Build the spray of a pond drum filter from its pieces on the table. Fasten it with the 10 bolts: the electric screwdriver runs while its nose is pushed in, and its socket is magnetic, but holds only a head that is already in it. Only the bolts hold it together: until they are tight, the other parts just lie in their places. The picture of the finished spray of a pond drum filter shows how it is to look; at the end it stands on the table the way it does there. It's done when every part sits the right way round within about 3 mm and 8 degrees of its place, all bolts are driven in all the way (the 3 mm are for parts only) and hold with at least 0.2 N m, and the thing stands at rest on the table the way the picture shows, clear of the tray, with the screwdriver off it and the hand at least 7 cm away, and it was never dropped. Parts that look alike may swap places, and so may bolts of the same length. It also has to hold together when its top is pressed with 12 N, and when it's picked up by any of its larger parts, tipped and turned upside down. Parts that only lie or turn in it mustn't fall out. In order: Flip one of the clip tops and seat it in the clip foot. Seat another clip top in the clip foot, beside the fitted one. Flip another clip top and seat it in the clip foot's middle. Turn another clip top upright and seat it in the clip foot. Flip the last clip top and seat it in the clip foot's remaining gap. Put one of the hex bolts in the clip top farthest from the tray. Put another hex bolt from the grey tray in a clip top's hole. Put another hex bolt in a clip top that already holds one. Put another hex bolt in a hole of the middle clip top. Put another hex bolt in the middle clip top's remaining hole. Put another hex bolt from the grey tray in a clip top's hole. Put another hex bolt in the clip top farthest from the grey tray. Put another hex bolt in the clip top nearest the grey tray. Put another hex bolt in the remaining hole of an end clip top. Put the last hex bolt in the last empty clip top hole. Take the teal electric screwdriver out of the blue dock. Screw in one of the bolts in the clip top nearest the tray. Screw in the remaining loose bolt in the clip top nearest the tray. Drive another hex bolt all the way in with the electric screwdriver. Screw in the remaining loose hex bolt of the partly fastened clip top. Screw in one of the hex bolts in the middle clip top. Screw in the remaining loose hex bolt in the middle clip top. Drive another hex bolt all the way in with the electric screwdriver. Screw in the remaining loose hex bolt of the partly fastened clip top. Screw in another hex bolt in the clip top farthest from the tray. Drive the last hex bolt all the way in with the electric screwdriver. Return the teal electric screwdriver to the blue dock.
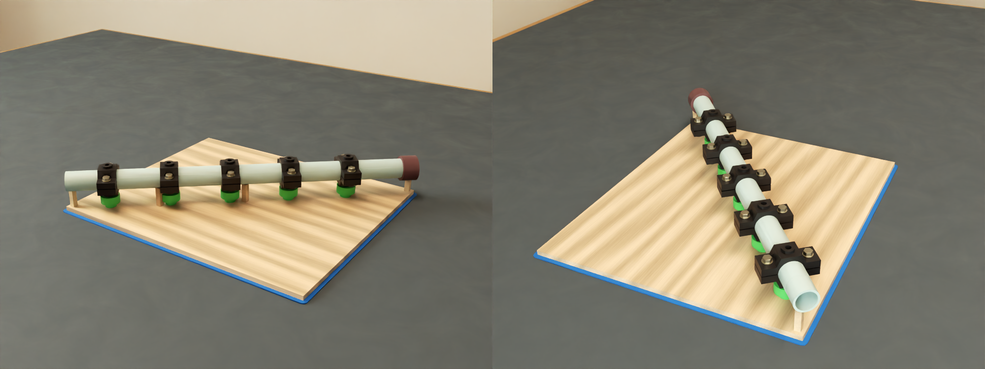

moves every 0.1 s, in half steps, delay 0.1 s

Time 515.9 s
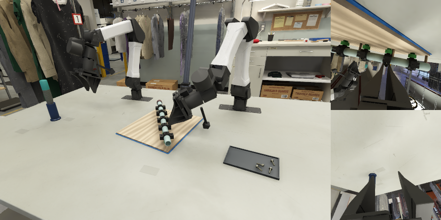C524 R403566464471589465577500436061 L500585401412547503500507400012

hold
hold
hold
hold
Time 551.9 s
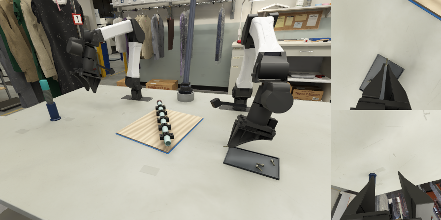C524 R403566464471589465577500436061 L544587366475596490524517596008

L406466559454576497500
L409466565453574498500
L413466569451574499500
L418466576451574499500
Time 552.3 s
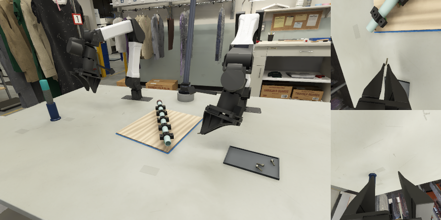C524 R403566464471589465577500436061 L525581377467591475567542562008

L422468579449574500500
L425474586449572500500
L431482592451572499500
L435492597450572497500
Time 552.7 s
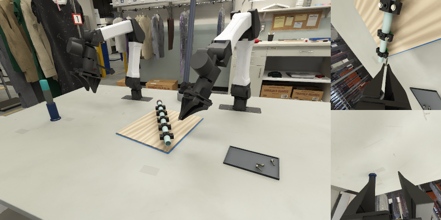C524 R403566464471589465577500436061 L509575393451580466584553504008

L441498601448570498500
L447498604449570500500
L453496606448570502500
L458494608447568505500
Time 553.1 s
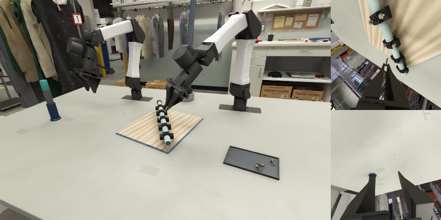C524 R403566464471589465577500436061 L496574413435570469573544447008

L464494607448564507500
L472492601451558508500
L480496589458548509500
L487504575466538507500
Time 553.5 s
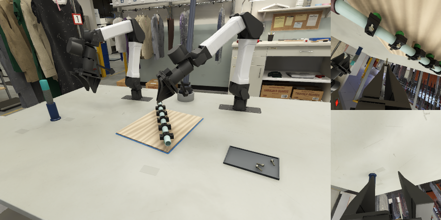C524 R403566464471589465577500436061 L489573431422559478543524413008

L491516557476526505500
L495524537486516502500
L499528521494508501500
L501524511
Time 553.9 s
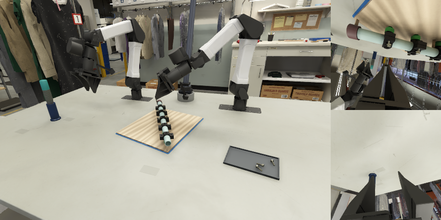C524 R403566464471589465577500436061 L486575446415551486519505402008

L503518505
L502514504
hold
hold
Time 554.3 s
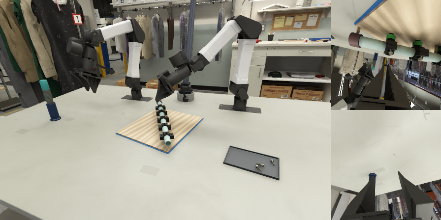C524 R403566464471589465577500436061 L486578447415551487518504402008

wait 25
L501506502
L501508502
L503510501
L503512501
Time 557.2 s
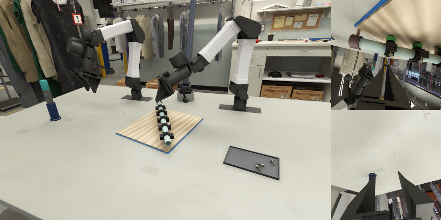C524 R403566464471589465577500436061 L486579447415551487518504402008

L502512504
L501512502
L501512502
L501512502
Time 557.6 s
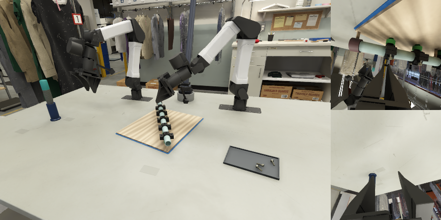C524 R403566464471589465577500436061 L487581447415551487518504402008

hold
L500508500
L500508500
L501510502
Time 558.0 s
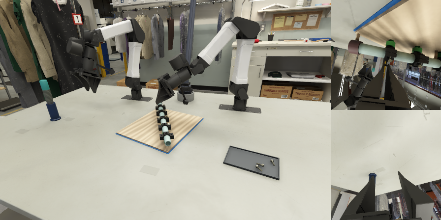C524 R403566464471589465577500436061 L487582447415551487518504402008

L501510502
hold
L503510501
hold
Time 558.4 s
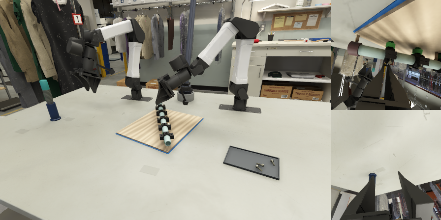C524 R403566464471589465577500436061 L486583448415551487517504402008

hold
hold
L502506499
hold
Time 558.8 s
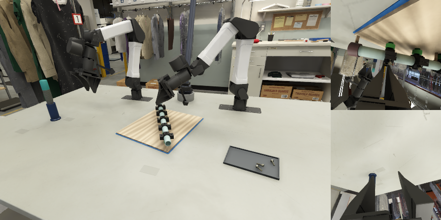C524 R403566464471589465577500436061 L486583448415551487518504402008

hold
hold
hold
hold
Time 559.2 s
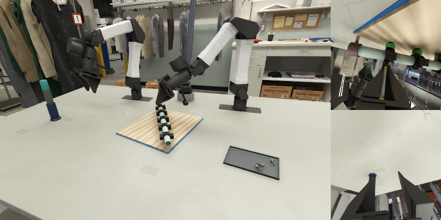C524 R403566464471589465577500436061 L486583448415551487517504402008

hold
hold
hold
hold
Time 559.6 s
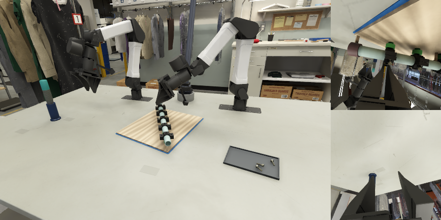C524 R403566464471589465577500436061 L486583448415551487517504402008

hold
hold
hold
hold
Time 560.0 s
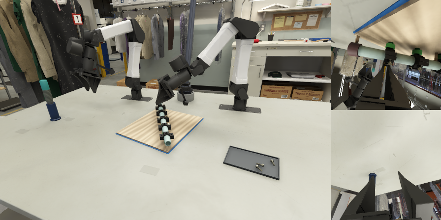C524 R403566464471589465577500436061 L486583448415551487517504402008

hold
hold
hold
hold
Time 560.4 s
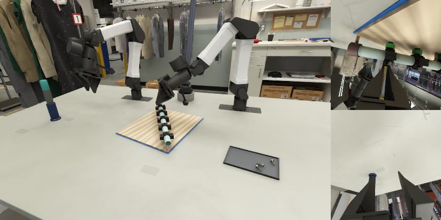C524 R403566464471589465577500436061 L486583448415551487517504402008

hold
hold
hold
hold
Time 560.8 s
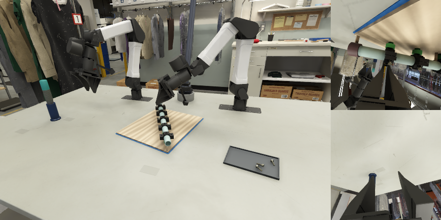C524 R403566464471589465577500436061 L486583448415551487517504402008

hold
hold
hold
L502508499
hold
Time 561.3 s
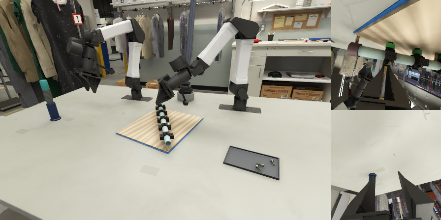C524 R403566464471589465577500436061 L486583448415551487517504402008

L501510502
L501508502500498500514
L502508499500498500504
hold
